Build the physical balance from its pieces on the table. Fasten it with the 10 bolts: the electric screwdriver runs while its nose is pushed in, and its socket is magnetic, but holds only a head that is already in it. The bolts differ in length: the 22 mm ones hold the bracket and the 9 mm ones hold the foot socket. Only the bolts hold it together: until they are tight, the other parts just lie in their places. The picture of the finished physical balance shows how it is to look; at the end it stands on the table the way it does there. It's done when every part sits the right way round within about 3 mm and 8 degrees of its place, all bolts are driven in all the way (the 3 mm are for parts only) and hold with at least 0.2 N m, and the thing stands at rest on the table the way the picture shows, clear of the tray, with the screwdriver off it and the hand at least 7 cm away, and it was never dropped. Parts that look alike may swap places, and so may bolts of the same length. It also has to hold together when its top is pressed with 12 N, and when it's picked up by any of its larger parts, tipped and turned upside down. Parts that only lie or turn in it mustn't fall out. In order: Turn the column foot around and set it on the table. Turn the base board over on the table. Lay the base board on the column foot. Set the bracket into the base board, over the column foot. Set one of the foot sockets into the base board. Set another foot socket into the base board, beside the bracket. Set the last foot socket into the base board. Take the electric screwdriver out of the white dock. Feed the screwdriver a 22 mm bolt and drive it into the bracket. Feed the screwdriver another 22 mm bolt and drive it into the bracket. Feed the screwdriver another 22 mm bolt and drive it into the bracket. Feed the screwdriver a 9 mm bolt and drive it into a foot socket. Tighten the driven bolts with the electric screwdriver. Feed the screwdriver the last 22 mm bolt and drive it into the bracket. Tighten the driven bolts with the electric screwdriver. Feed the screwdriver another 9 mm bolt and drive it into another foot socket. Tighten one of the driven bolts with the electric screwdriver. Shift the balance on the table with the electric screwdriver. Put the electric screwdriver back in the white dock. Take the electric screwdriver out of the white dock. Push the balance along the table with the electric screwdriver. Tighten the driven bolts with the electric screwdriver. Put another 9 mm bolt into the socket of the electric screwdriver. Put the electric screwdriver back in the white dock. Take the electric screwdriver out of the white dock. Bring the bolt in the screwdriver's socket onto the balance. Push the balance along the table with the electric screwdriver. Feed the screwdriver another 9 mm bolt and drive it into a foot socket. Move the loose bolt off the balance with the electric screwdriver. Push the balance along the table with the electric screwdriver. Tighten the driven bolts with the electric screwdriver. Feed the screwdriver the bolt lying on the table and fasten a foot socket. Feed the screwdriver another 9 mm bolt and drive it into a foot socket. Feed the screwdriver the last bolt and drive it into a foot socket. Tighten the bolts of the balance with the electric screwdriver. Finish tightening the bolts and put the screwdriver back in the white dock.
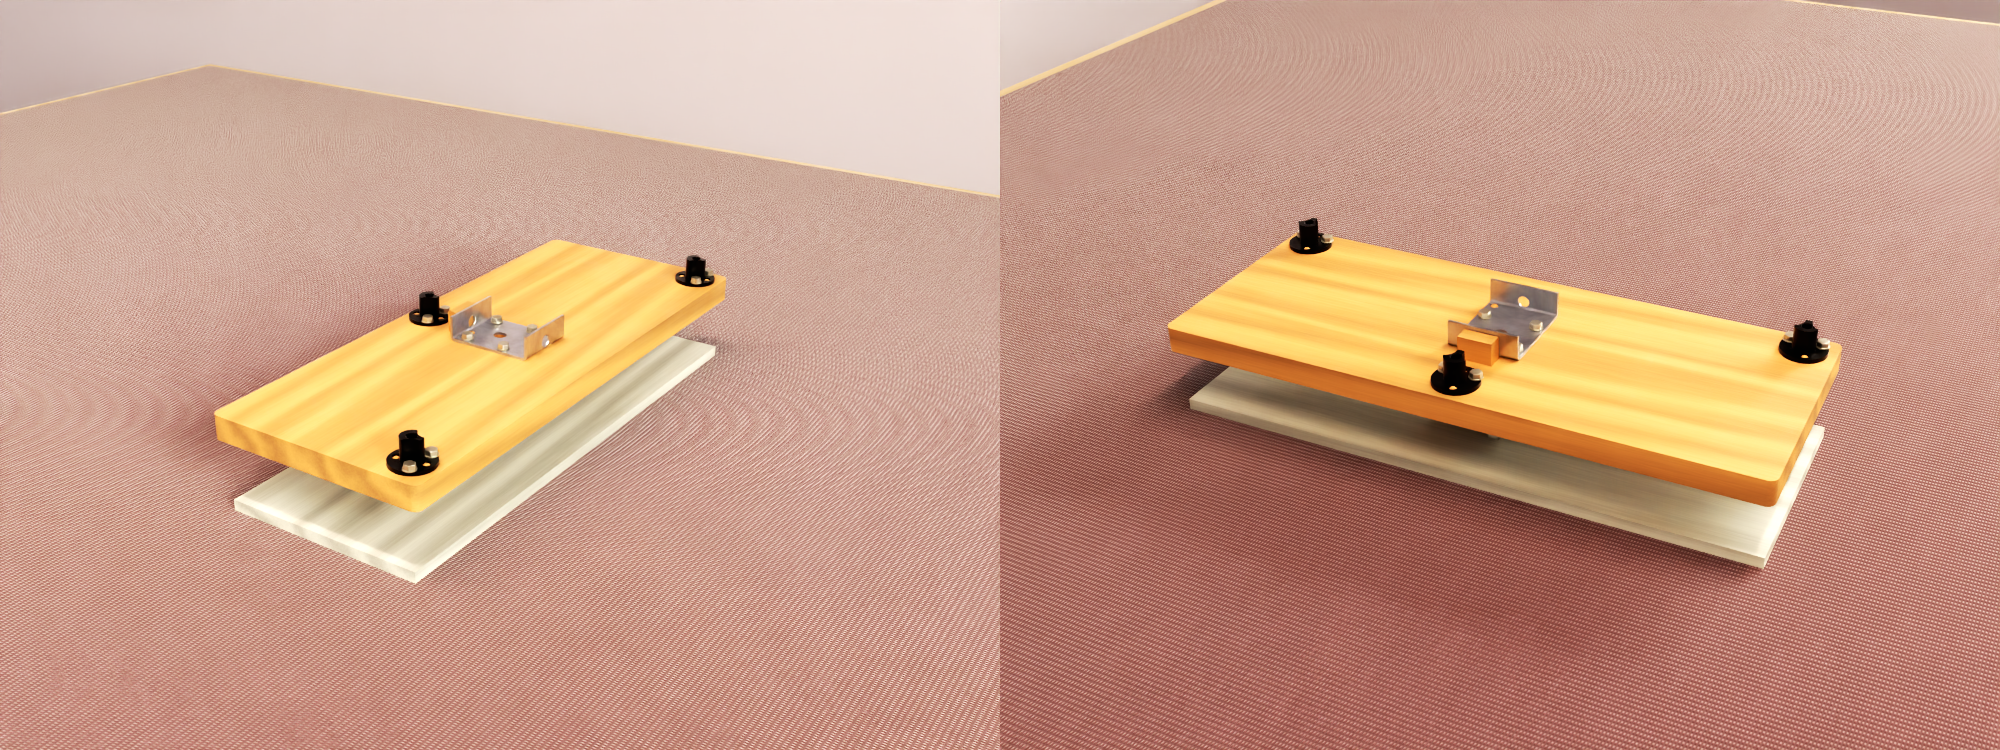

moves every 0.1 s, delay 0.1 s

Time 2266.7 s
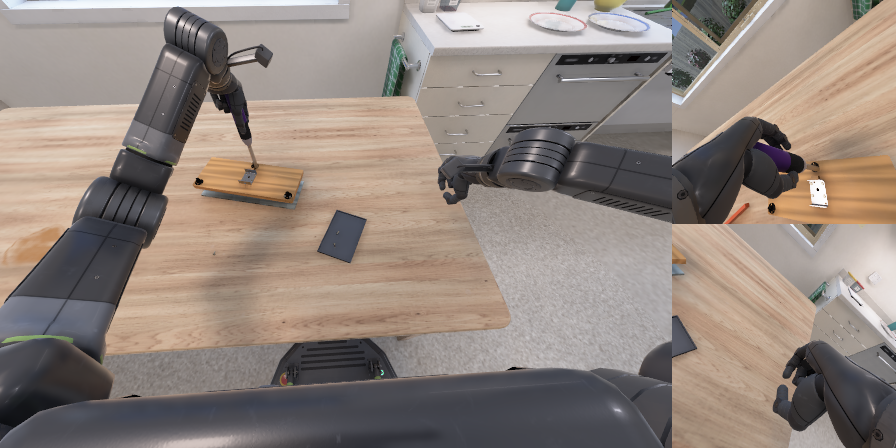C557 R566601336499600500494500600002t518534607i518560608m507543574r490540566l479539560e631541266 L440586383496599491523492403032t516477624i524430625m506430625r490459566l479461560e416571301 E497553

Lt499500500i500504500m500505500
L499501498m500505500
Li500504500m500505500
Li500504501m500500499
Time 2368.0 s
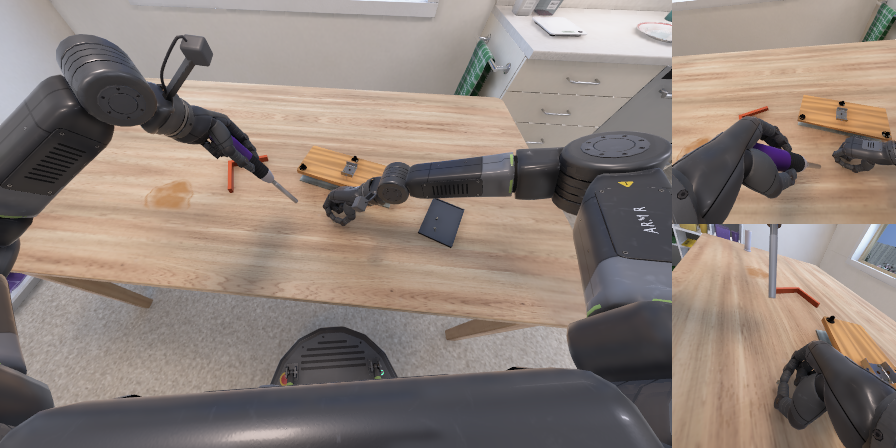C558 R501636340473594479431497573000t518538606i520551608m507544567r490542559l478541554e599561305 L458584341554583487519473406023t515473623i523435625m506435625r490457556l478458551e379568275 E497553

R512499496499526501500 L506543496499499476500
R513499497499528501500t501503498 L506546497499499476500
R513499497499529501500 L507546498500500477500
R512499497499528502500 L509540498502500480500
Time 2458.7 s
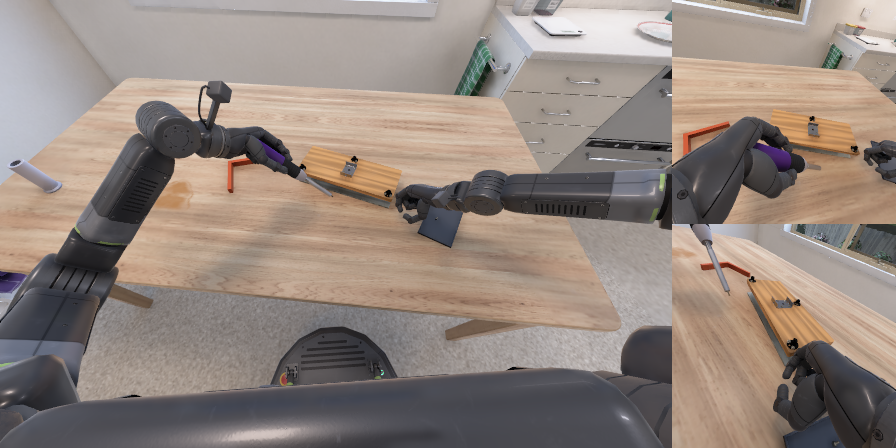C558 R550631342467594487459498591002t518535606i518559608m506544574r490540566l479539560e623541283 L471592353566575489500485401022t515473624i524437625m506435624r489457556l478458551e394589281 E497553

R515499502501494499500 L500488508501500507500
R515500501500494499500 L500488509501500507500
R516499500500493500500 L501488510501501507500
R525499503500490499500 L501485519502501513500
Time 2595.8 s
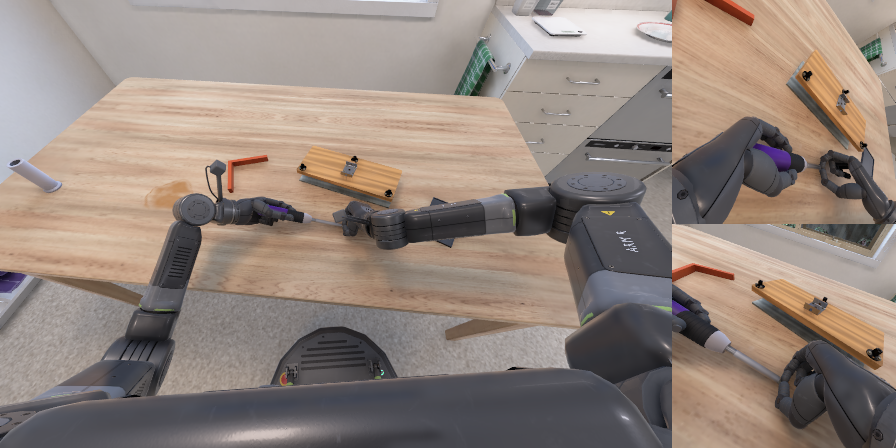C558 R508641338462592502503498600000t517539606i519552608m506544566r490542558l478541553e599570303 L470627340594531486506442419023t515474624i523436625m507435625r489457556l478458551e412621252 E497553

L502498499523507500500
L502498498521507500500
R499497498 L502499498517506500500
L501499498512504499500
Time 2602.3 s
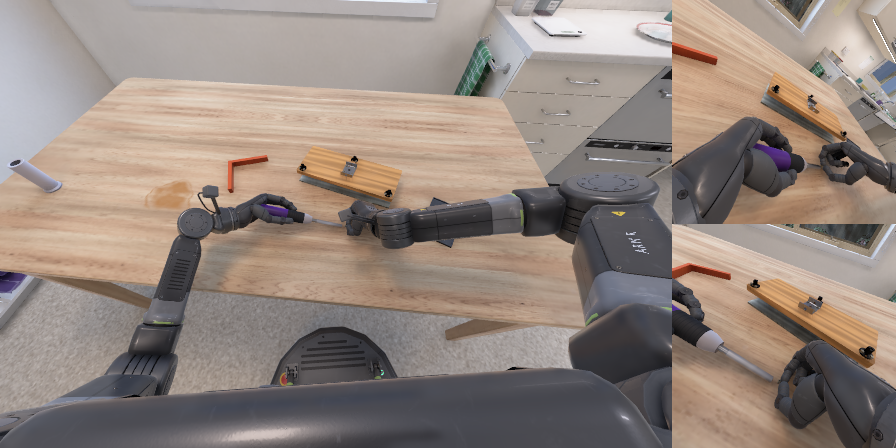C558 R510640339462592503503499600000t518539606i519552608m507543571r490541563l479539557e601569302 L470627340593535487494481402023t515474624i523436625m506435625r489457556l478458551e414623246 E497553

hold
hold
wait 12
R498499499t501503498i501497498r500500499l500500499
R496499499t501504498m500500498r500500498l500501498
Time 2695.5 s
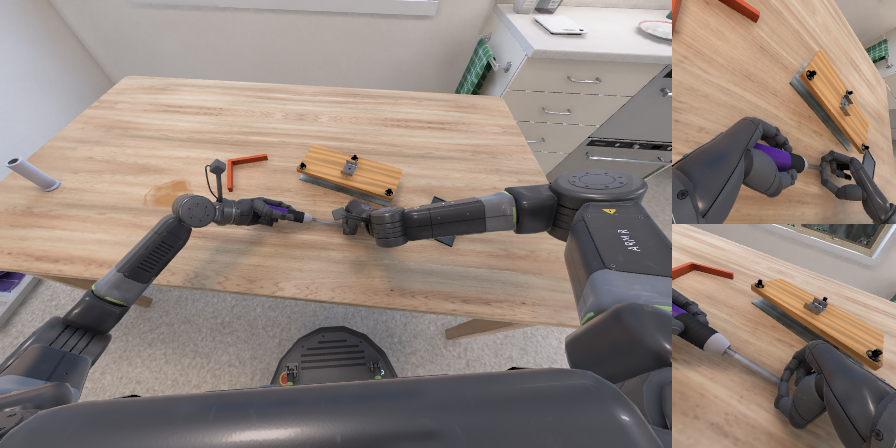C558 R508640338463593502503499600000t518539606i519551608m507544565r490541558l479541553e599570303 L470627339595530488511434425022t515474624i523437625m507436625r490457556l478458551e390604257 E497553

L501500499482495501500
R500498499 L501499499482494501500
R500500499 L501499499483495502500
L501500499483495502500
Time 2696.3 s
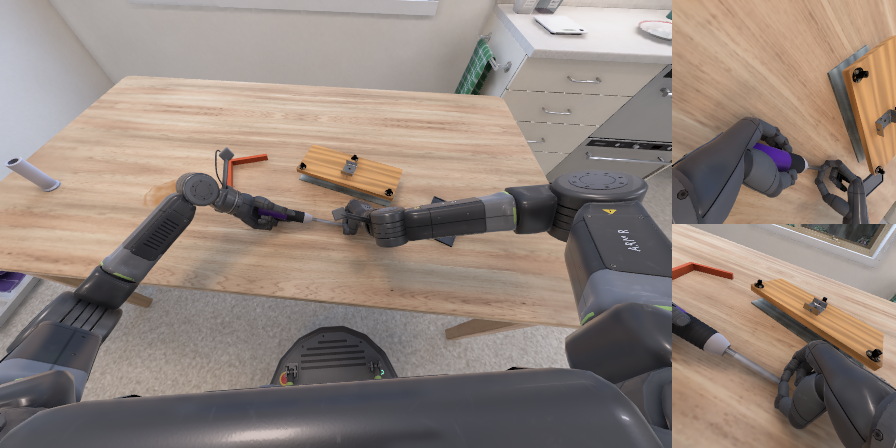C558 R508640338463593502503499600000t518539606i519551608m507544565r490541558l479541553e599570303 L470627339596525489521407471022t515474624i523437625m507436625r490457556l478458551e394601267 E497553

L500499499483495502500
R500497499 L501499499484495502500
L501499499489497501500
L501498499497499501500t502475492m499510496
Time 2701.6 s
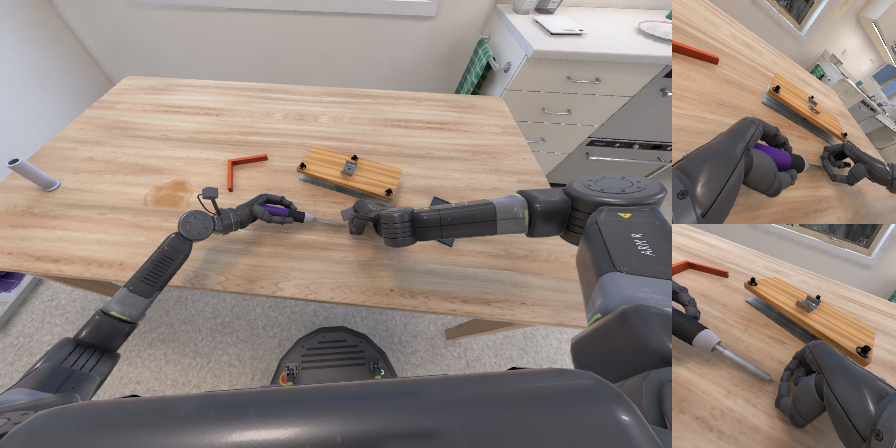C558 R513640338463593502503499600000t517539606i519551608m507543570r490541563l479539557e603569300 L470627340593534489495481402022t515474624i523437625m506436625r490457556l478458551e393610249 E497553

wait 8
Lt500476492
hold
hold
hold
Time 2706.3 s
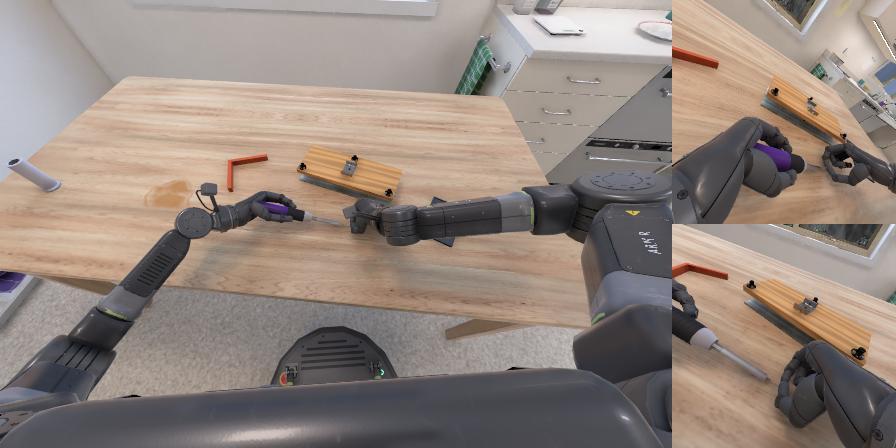C558 R514636338463593502503499600000t518539606i519553607m506543572r490540565l479539558e605566300 L470623340592538489496481402022t514474624i523437625m506436625r489457556l478458551e391607251 E497553

R507472499t500496500i499506500m500500502 L499459501501501512500
R511469499500500498500t500497500 L498454500501501515500
R518468499500499496500e514474493 L498451501501500517500
R525469499500499495500 L498450502501500518500
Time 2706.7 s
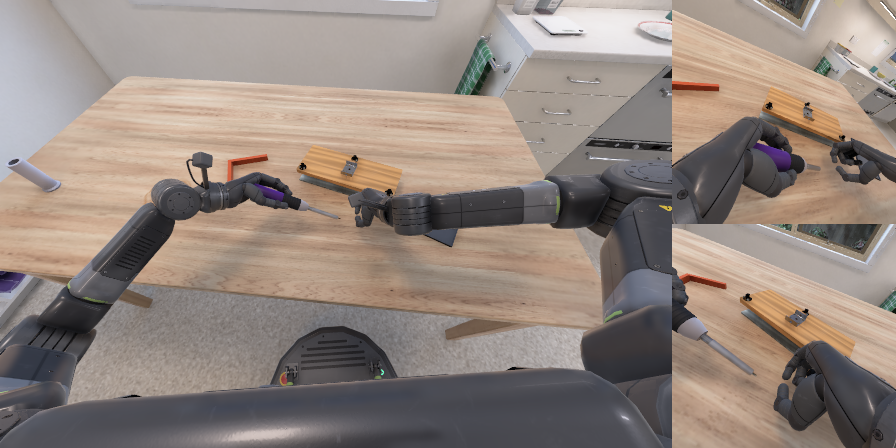C558 R517626338464593502503499600000t518535606i518558607m506543574r490540566l479539560e608562299 L469609340584553488498481402022t514474624i523437625m506436625r489457556l478458551e387601256 E497553

R535472499499499493500 L498451504501500519500
R543475498499498492500 L498452504501501521500t502475492
R548477499500498491500e528476470 L495455505501501524500
R548478499500498490500 L492459505502501526500
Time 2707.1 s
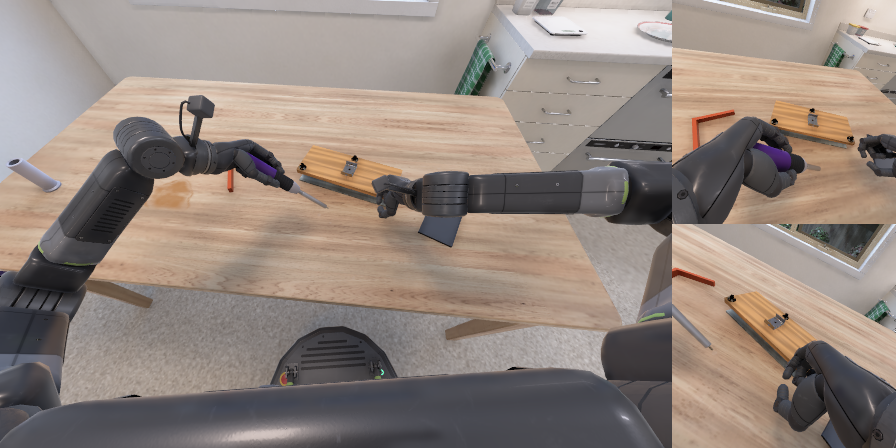C558 R535615338475597501501499600001t517535606i518559607m506543574r490540566l479539560e620549289 L467589343563577489504483401022t514474624i523437625m506436625r490457556l478458551e387586275 E497553

R547477499500498490500 L489464506502501527500
R547477497499497490500 L488468507501501528500
R546477497499498490500 L489472507501501528500
R543479498499498491500 L490475507502501528500e515459528
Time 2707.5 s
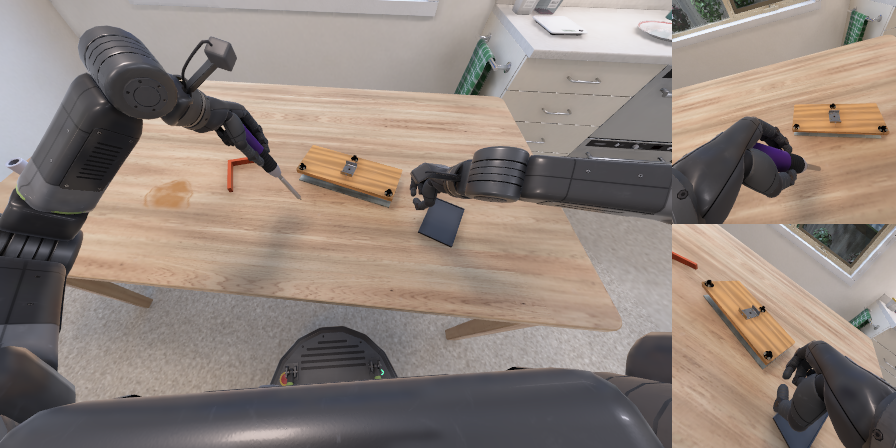C558 R552607337487599500498500600001t517535606i518559607m506543574r490540566l479539560e627545278 L461578345534594491508487401022t514474624i523437625m506436625r490457556l478458551e390574286 E497553

R538481499500498492500 L492480506502500525500t503475492e511458520
R532483499500498493500 L493484505501500522500e509460514
R523487499500499494500 L496489503501500516500e506470509
R515492499 L496493502501500510500
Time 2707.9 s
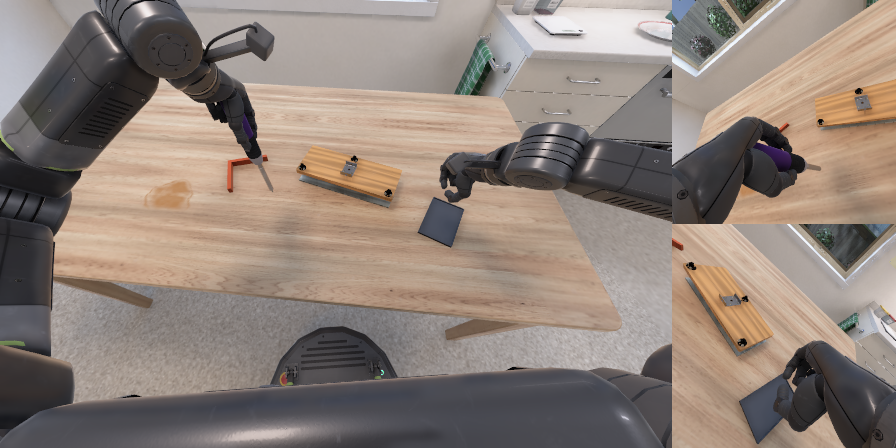C558 R566600337497600500495500600001t517535606i518559607m506543574r490540566l479539560e632544266 L457571348501600492511492401022t515474624i523437625m506436625r490457556l478458551e395558295 E497553

R508495499500500498500 L497496501500500505500e501489502
hold
hold
hold
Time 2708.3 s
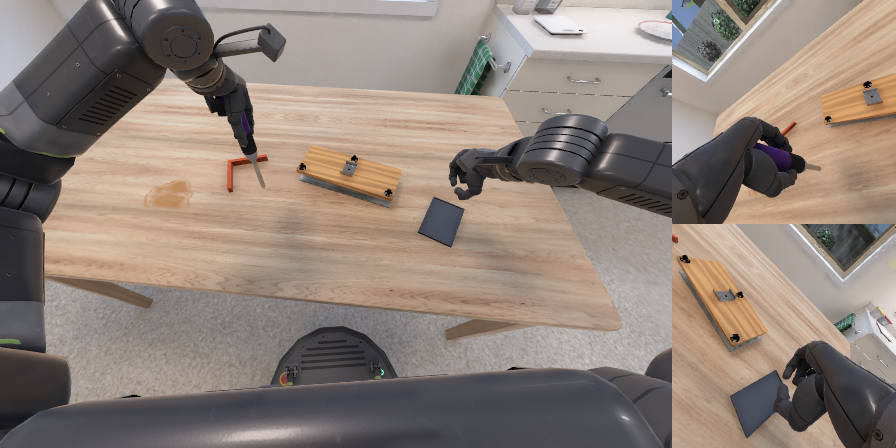C558 R570599337499600500495500600001t517535606i518559607m506543574r490540566l479539560e633544263 L456570349494600493512493401022t515474624i523437625m506436625r490457556l478458551e396552296 E497553

hold
hold
B500499500
B502492498
B505480494
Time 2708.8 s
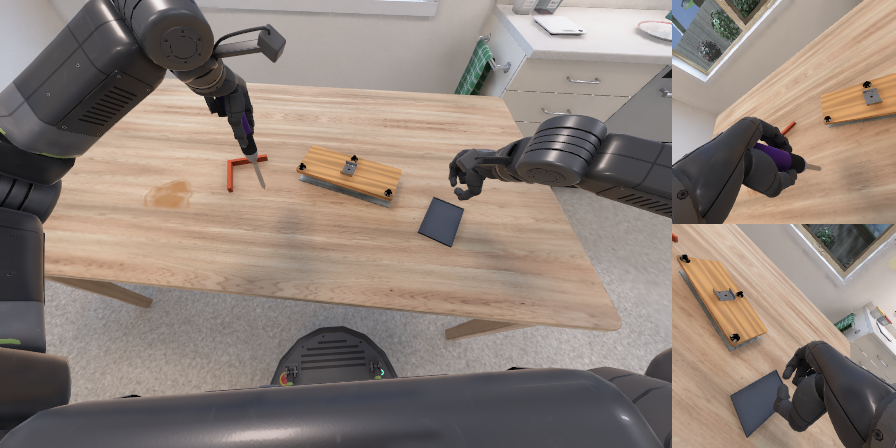C558 R570598337500600500495500600001t517535606i518559607m506543574r490540566l479539560e635544263 L457570349495600493511493401022t515474624i523437625m506436625r490457556l478458551e397552297 E497553

B509466490
B512455487
B513449486
B513448486
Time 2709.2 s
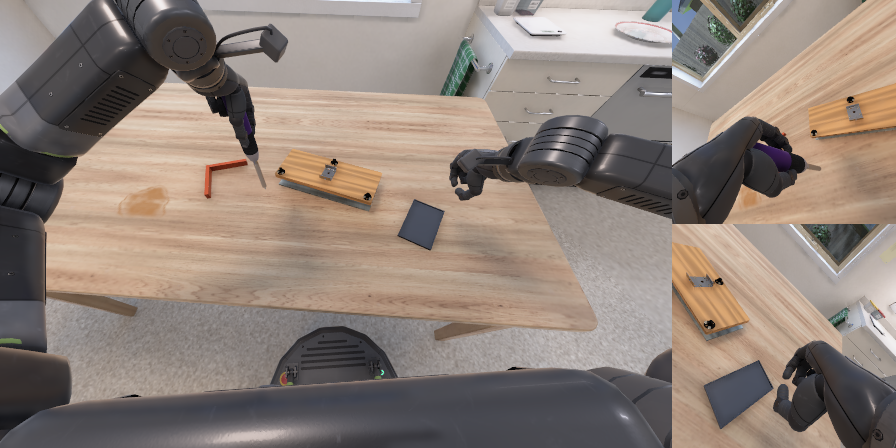C558 R573599337500600500495500600001t517535606i518559607m506543574r490540566l479539560e633544263 L459570349495600493511493401022t515474624i523437625m506436625r490457556l478458551e396553296 E497553

B512452487
B509461489
B506475492
B503489496
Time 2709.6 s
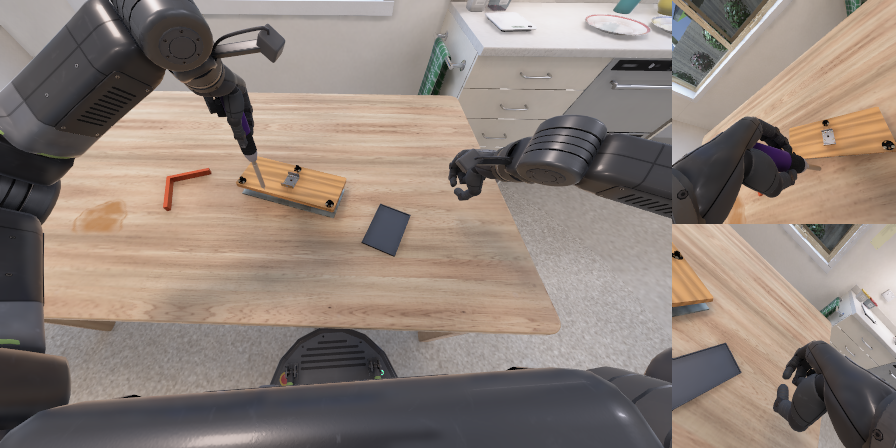C558 R573601336499600499494501600001t517535606i518559607m506543574r490540566l479539560e636545263 L460571347494600493512493401022t515474624i523437625m506436625r490457556l478458551e398554293 E497553

hold
hold
hold
hold
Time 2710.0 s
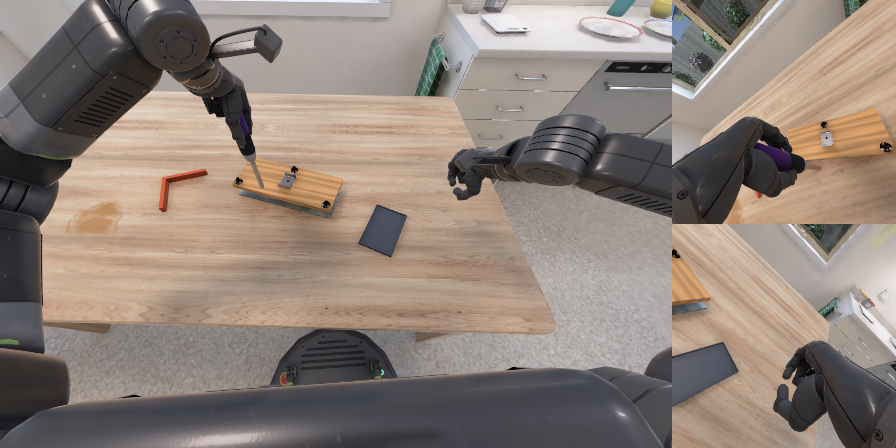C557 R572594337500600500494500600001t517535606i518559607m506543574r490540566l479539560e637539264 L458566348495600493512493401022t515474624i523437625m506436625r490457556l478458551e399548295 E497553

hold
hold
hold
R498498499
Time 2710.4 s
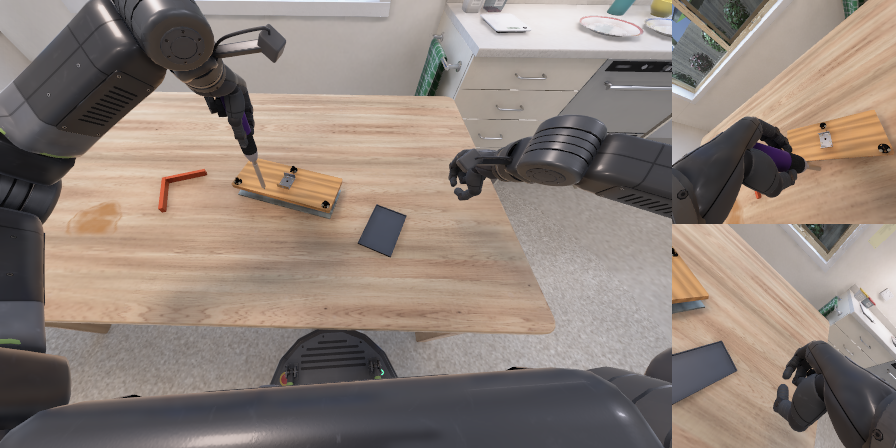C558 R566600336499600499495501600001t517535606i518559607m506543574r490540566l479539560e629544263 L452571348495600493512493401022t515474624i523437625m506436625r490457556l478458551e392553296 E497553

hold
hold
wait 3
L500499502
L501500507e501495501
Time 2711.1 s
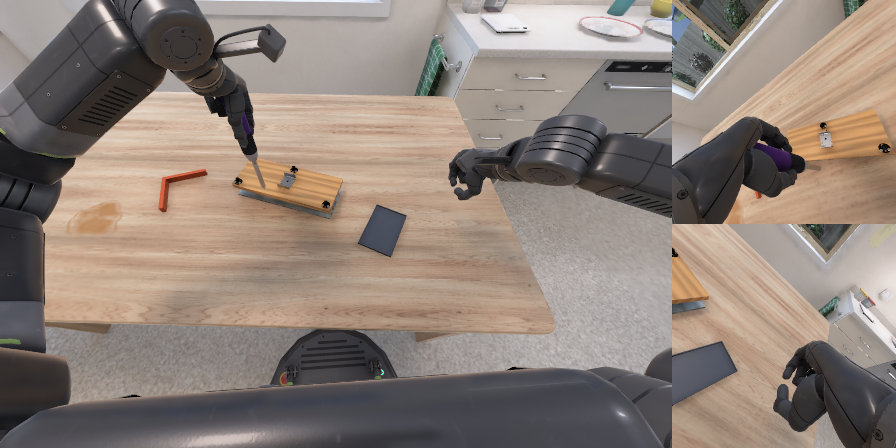C558 R566599337499600499495500600001t517535606i518559607m506543574r490540566l479539560e629544263 L453571348495600493512493401022t515474624i523437625m506436625r490457556l478458551e392553296 E497553

L503501515500501499500e503491502
L505502523501501498500
L507505533501502497500
L509508541501502497500
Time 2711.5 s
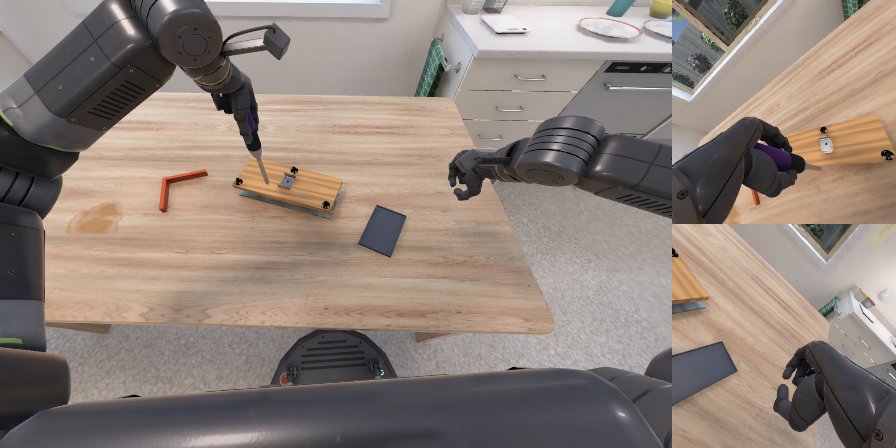C557 R572595338500600500494500600001t517535606i518559607m506543574r490540566l479539560e637539264 L461567354496600493511493401022t515474624i523437625m506436625r490457556l478458551e401546297 E497553

L510508543501502497500e521501513
L511508542502502498500t502475492
L509508535502501498500e521506512
L507509527502501498500
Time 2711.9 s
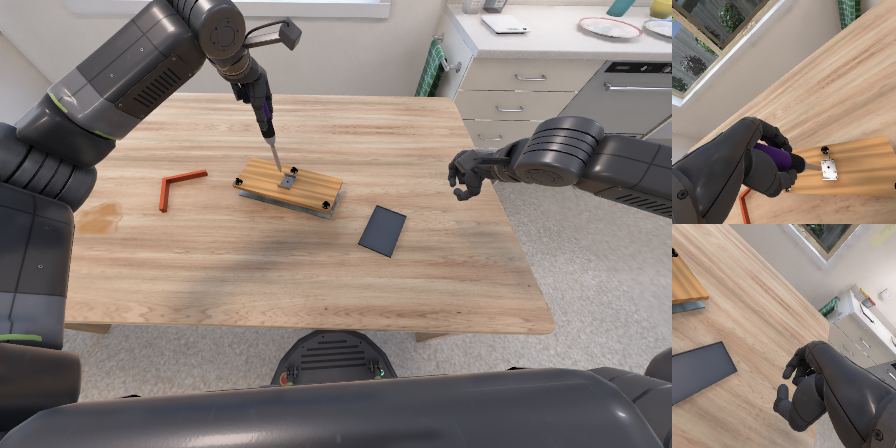C558 R566600337500600499495501600001t517535606i518559607m506543574r490540566l479539560e629544263 L458576371499600493508493401022t515474624i523437625m506436625r490457556l478458551e402552302 E497553

L504508517
L502505509
L500503503
L499501500
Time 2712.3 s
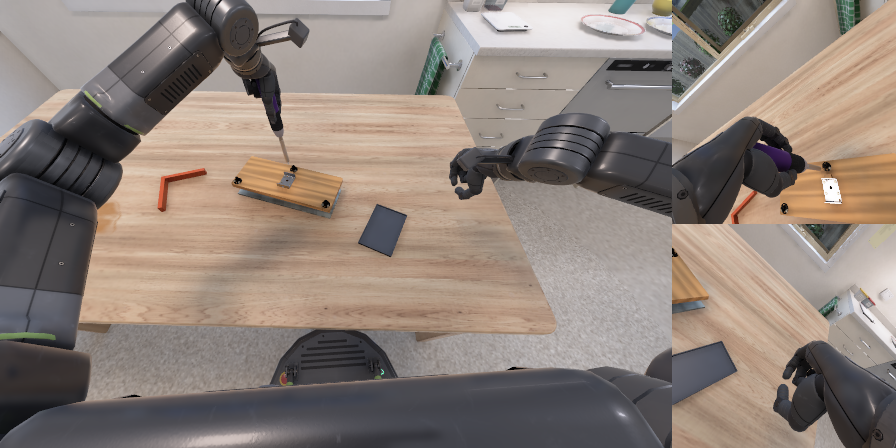C558 R566599336500600500495500600001t517535606i518559607m506543574r490540566l479539560e629544262 L461580379500600494507494400022t515474624i523437625m506436625r490457556l478458551e408554304 E497553

hold
hold
hold
hold
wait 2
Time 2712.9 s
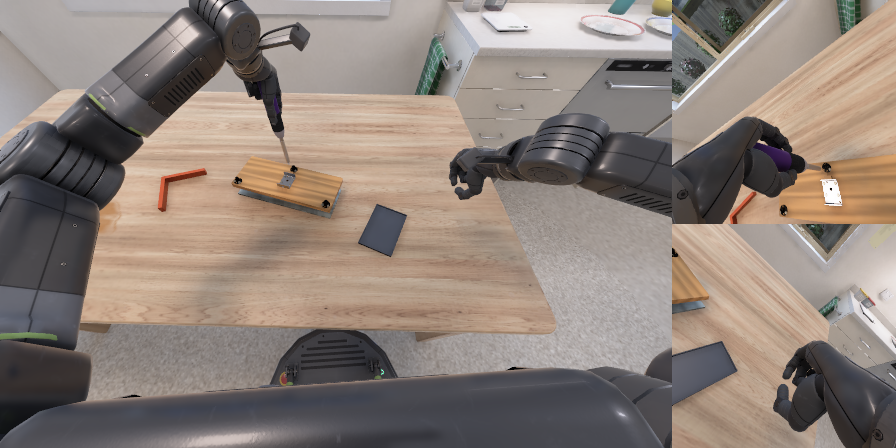C558 R566599336499600499495500600001t517535606i518559607m506543574r490540566l479539560e630544263 L461580380500600495507495400022t515474624i523437625m506436625r490457556l478458551e408554304 E497553

hold
hold
hold
hold
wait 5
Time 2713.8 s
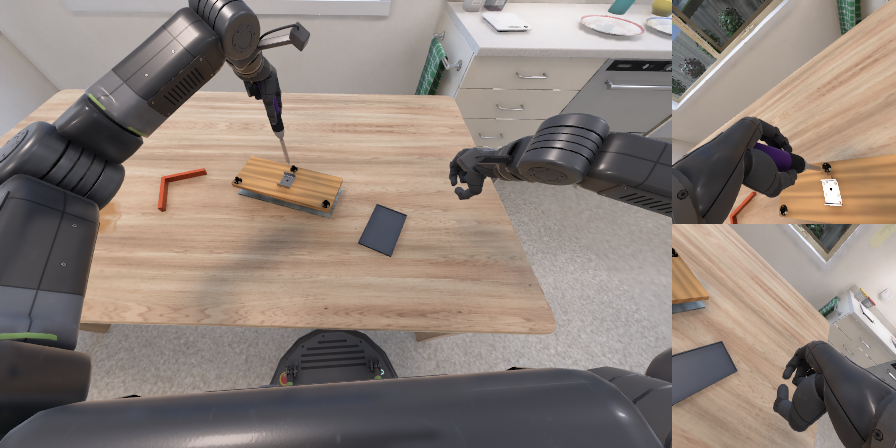C558 R566599336499600499495500600001t517535606i518559607m506543574r490540566l479539560e630544263 L461580380500600495507495400022t515474624i523437625m506436625r490457556l478458551e408554304 E497553

hold
hold
hold
hold
hold
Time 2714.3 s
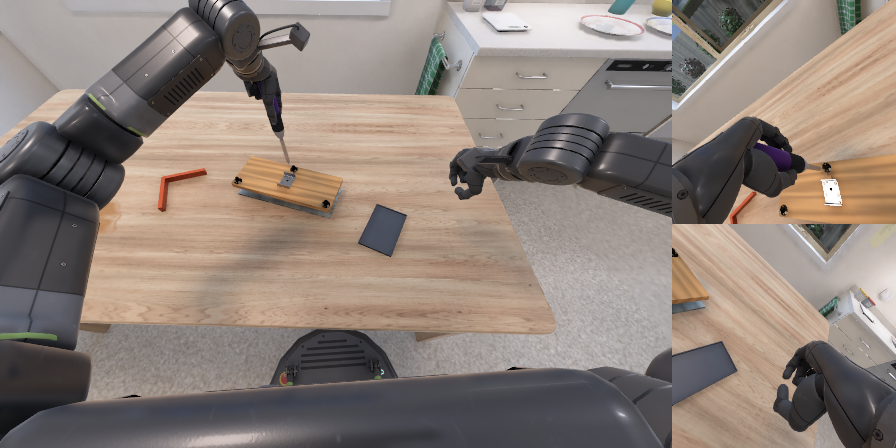C558 R566599336499600499495500600001t517535606i518559607m506543574r490540566l479539560e630544263 L461580380500600495507495400022t515474624i523437625m506436625r490457556l478458551e408554304 E497553

hold
hold
hold
hold
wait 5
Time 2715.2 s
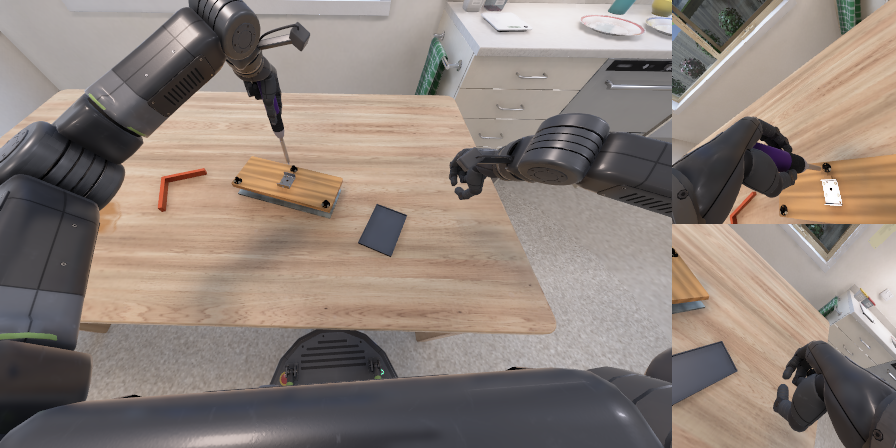C558 R566599336499600499495500600001t517535606i518559607m506543574r490540566l479539560e630544263 L461580380500600495507495400022t515474624i523437625m506436625r490457556l478458551e408554304 E497553

hold
hold
hold
hold
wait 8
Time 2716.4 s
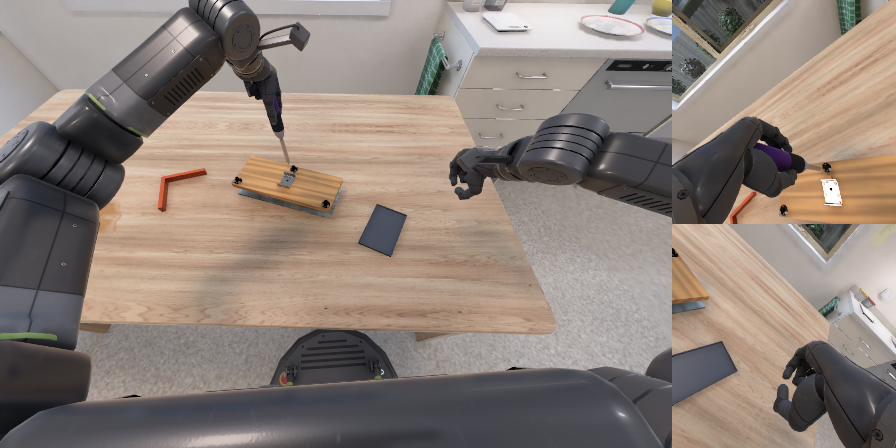C558 R566599336499600499495500600001t517535606i518559607m506543574r490540566l479539560e630544263 L461580380500600495507495400022t515474624i523437625m506436625r490457556l478458551e408554304 E497553

hold
hold
hold
hold
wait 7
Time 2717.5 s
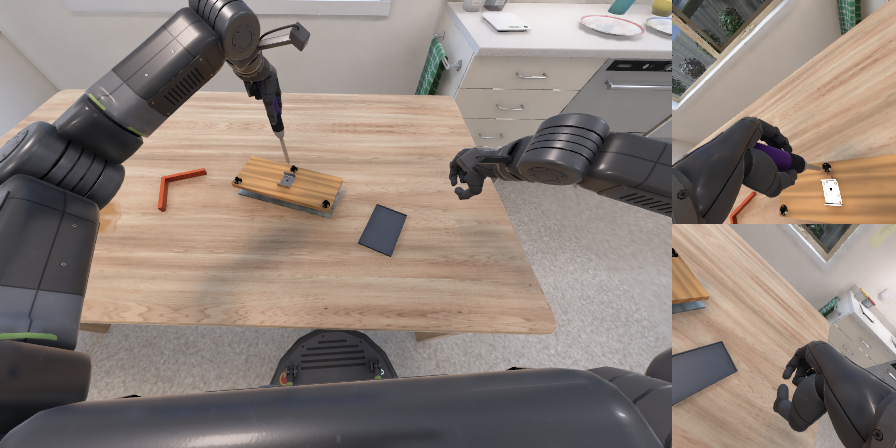C558 R566599336499600499495500600001t517535606i518559607m506543574r490540566l479539560e630544263 L461580380500600495507495400022t515474624i523437625m506436625r490457556l478458551e408554304 E497553

hold
hold
hold
hold
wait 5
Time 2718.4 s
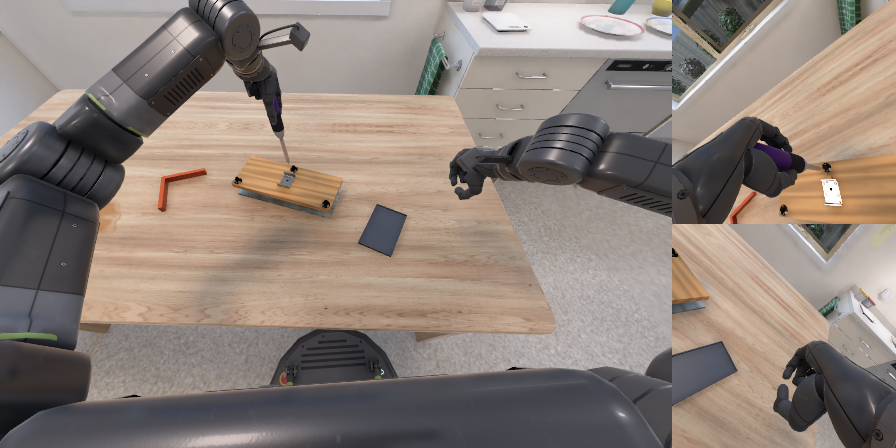C558 R566599336499600499495500600001t517535606i518559607m506543574r490540566l479539560e630544263 L461580380500600495507495400022t515474624i523437625m506436625r490457556l478458551e408554304 E497553

hold
hold
hold
hold
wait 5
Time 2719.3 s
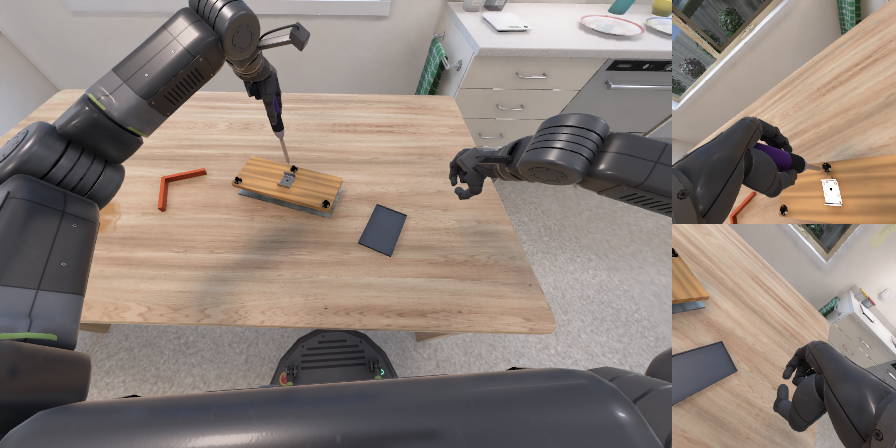C558 R566599336499600499495500600001t517535606i518559607m506543574r490540566l479539560e630544263 L461580380500600495507495400022t515474624i523437625m506436625r490457556l478458551e408554304 E497553

hold
hold
hold
hold
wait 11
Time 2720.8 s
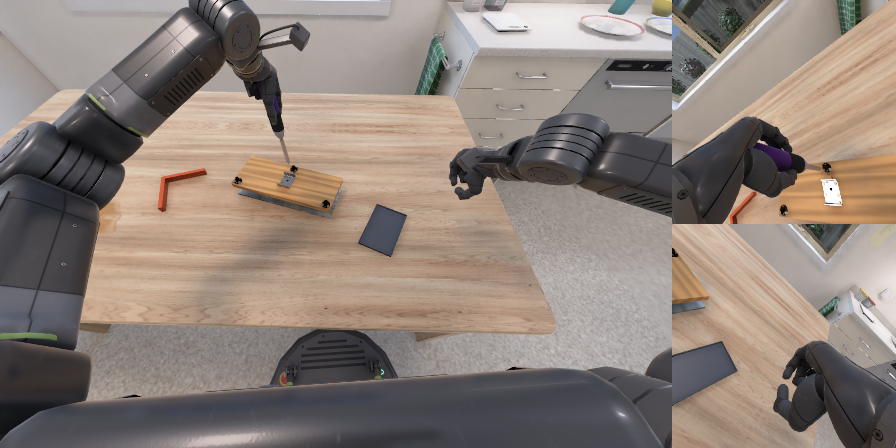C558 R566599336499600499495500600001t517535606i518559607m506543574r490540566l479539560e630544263 L461580380500600495507495400022t515474624i523437625m506436625r490457556l478458551e408554304 E497553

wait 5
L499499499
L499500498
L499502498
L499503498
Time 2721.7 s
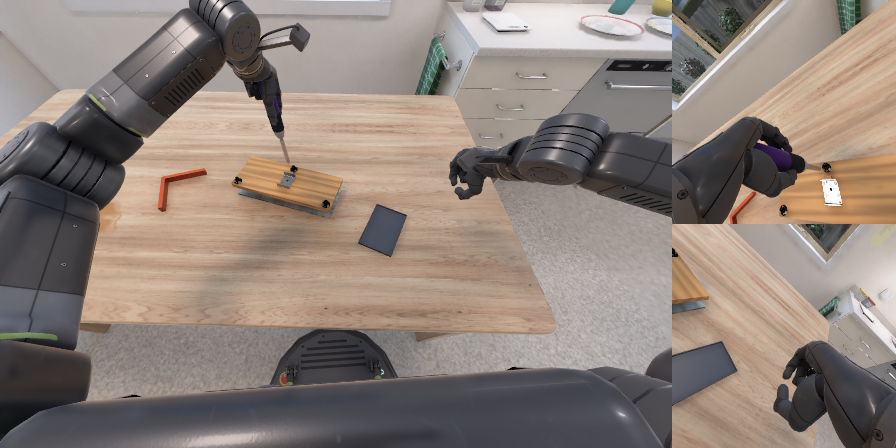C558 R566599336499600499495500600001t517535606i518559607m506543574r490540566l479539560e630544263 L461580380500600495507495400022t515474624i523437625m506436625r490457556l478458551e408554304 E497553

L499504499
L500504499
L500504499
L500504498
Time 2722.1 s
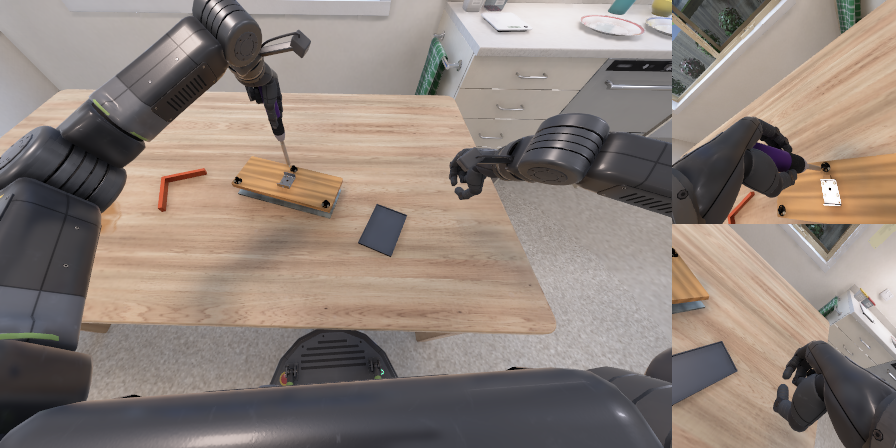C558 R566599336499600499495500600001t517535606i518559607m506543574r490540566l479539560e630544263 L461583380500600495507495400022t515474624i523437625m506436625r490457556l478458551e407556304 E497553

L499503498
L499502498
L499501499
hold
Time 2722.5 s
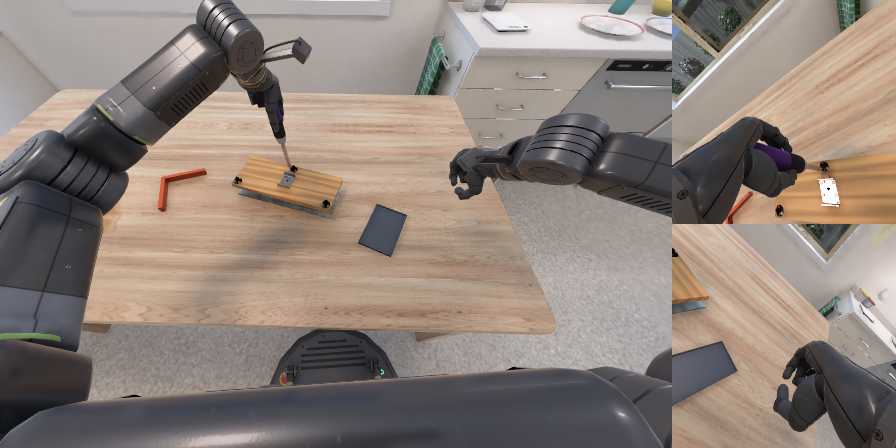C558 R566599336499600499495500600001t517535606i518559607m506543574r490540566l479539560e629544263 L461585379500600495507495400022t515474624i523437625m506436625r490457556l478458551e407557304 E497553

L499498499
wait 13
Lt501475492
hold
hold
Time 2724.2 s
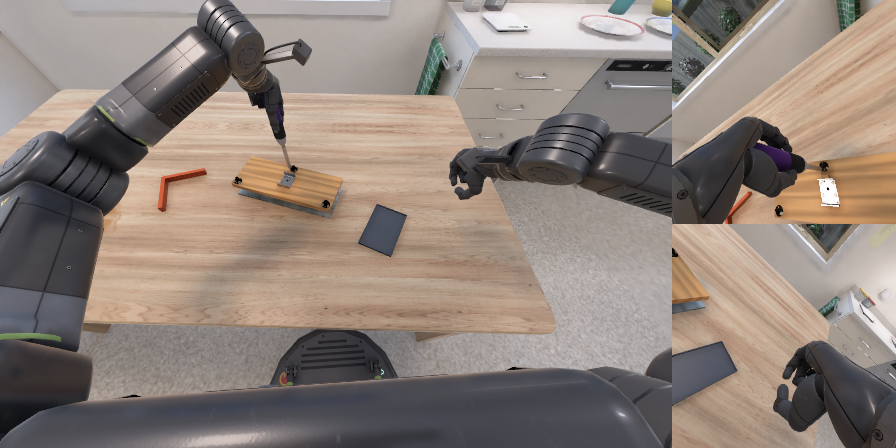C558 R566599336499600499495500600001t517535606i518559607m506543574r490540566l479539560e630544263 L461585379500600495507495400022t515474624i523437625m506436625r490457556l478458551e407557304 E497553

hold
hold
hold
hold
Lt502475492
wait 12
L500497499
L500497500
hold
L500498499
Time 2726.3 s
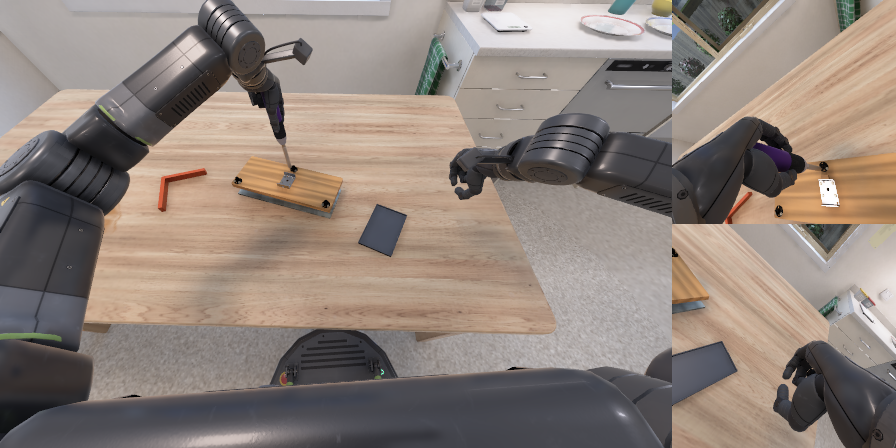C558 R566599336499600499495500600001t517535606i518559607m506543574r490540566l479539560e630544263 L461585380500600495507495400022t514474624i523437625m506436625r490457556l478458551e407557304 E497553

hold
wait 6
Lt503475492
hold
Li498513496
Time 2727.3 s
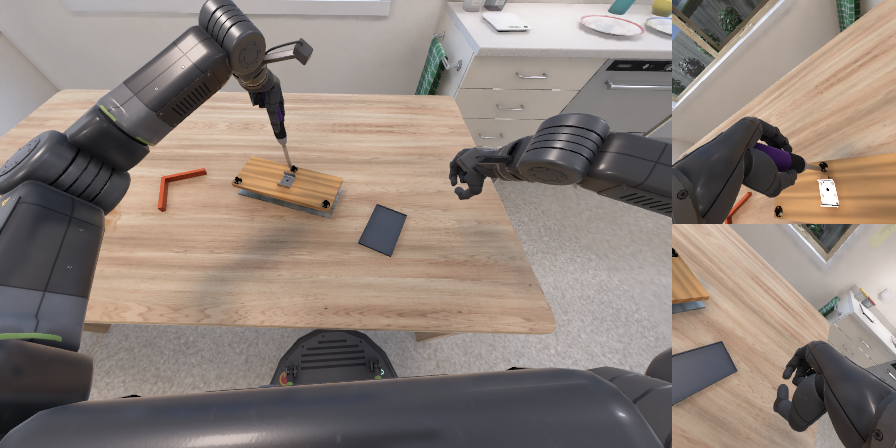C558 R566599336499600499495500600001t517535606i518559607m506543574r490540566l479539560e630544263 L461585380500600495507495400022t515474624i523437625m506436625r490457556l478458551e407557304 E497553

hold
hold
hold
Lt502475492
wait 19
L498498500
L498499500
L498500500
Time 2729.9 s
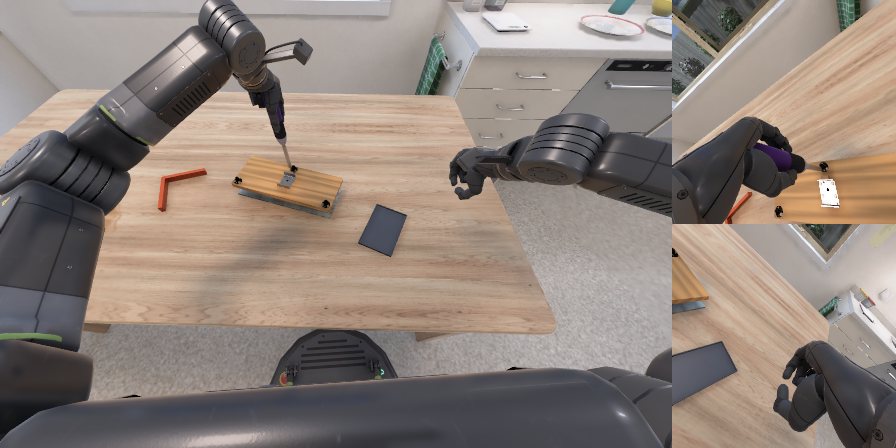C558 R566599336499600499495500600001t517535606i518559607m506543574r490540566l479539560e629544263 L461585380500600495507495400022t515474624i523437625m506436625r490457556l478458551e407557304 E497553

L499501499
hold
L499500498
hold
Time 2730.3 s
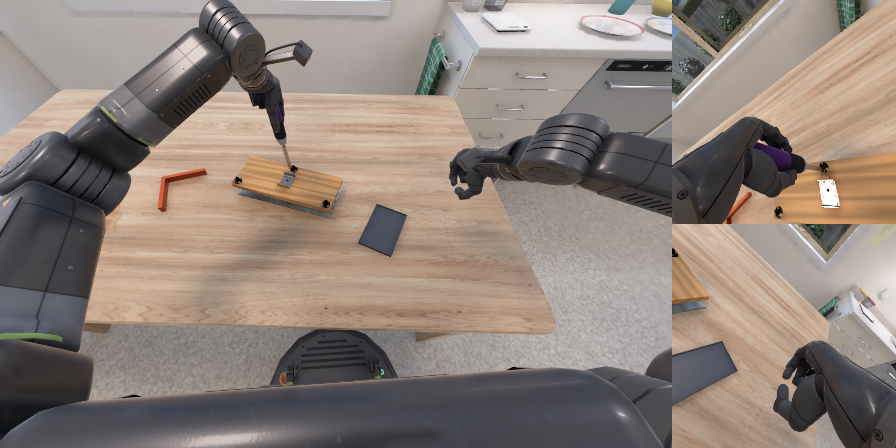C558 R566599336499600500495500600001t517535606i518559607m506543574r490540566l479539560e630544263 L461586380500600495507495400022t515474624i523437625m506436625r490457556l478458551e407557304 E497553

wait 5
L499498499
L499497499
L499496499
L499495500
hold
